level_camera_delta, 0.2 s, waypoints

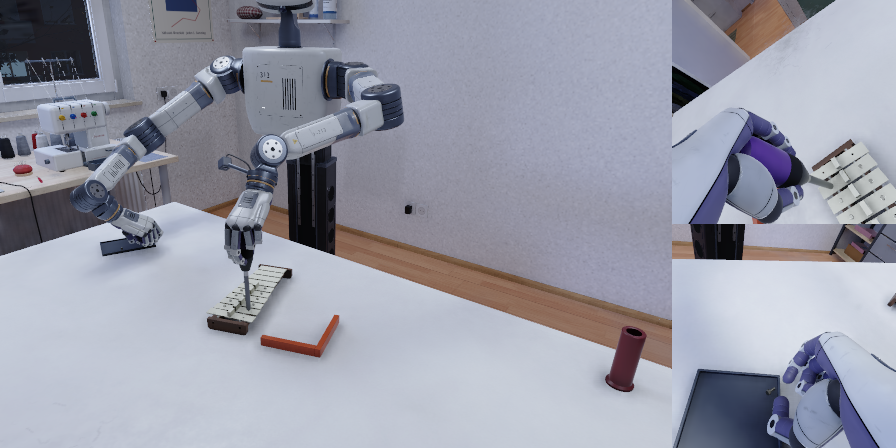R -559 601 1301, -4 95 32, 99 0 13, 7, tips 17 32 107, 18 63 108, 6 43 75, -10 40 66, -21 39 59. L -190 447 916, 1 100 0, 36 -1 93, 27, tips 14 -23 124, 23 -65 125, 6 -65 125, -10 -44 56, -22 -42 51. Base. Camera 617, 0 38 93, 100 -1 0

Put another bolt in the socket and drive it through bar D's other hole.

R500500500500500500499t501500500i500499500m500500500r500500500l500500500 L499500497500500500485t503465487i498516495m500513495r500500500l500500501 B500500500
